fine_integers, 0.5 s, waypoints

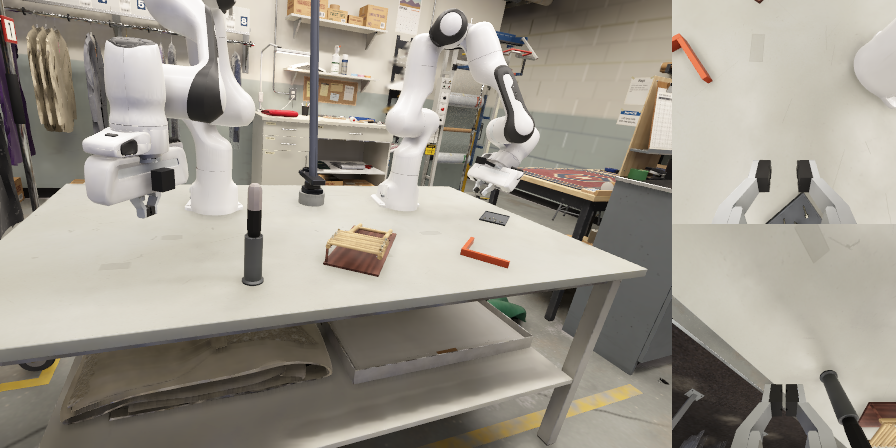R 577 -506 171, 0 1 -100, -80 60 1, 3. L 283 548 129, 2 -63 -78, -100 -3 0, 22. Camera 1292 -425 406, -87 36 -33, 35 93 10
57655,-50634,17114,-13978,28134,120,271,28327,54782,12927,18566,-18049,6551,2212

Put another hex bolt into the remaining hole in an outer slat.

57655,-50645,17128,-13970,28038,88,636,26108,62241,10682,24438,-10841,9707,2212
